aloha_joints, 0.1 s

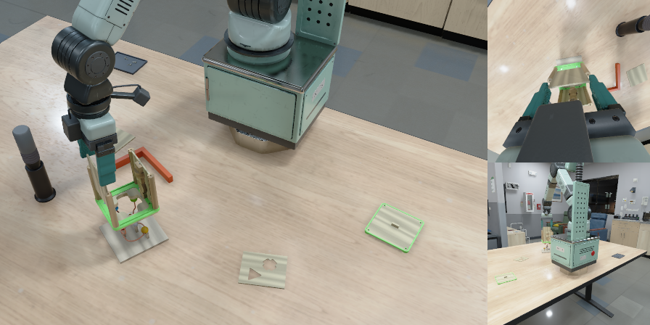R joints 0 33 -11 105 7 37 12, 488 -108 234, 9 -4 -100, -45 -89 0, 77. Camera 950 440 893, -63 -34 -70, -48 88 1
[-0.004, 0.569, -0.198, 1.839, 0.129, 0.651, 0.210, 0.82]

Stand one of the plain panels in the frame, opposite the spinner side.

[-0.002, 0.593, -0.192, 1.850, 0.135, 0.616, 0.208, 0.72]
